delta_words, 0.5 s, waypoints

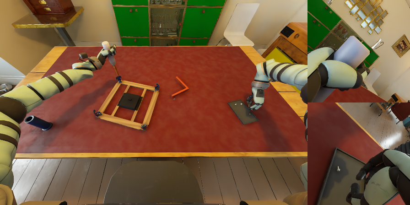R 532 496 301, 2 100 3, -15 4 -99, 2, tips 15 29 91, 15 50 92, 6 37 62. L -183 299 518, 99 -8 15, 15 7 -99, 0, tips 30 -55 85, 16 -29 61, 5 -28 60. Base. Head 0 46. Camera 541, 0 84 55, 100 0 0

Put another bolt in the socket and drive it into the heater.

R left 16 up 3 away 19 tipnear 1 ccw 29 close 1t500500500i500500500m500500500 L up 1 tipaway 0t499494496i502492484m500490487 B500500500 E499500
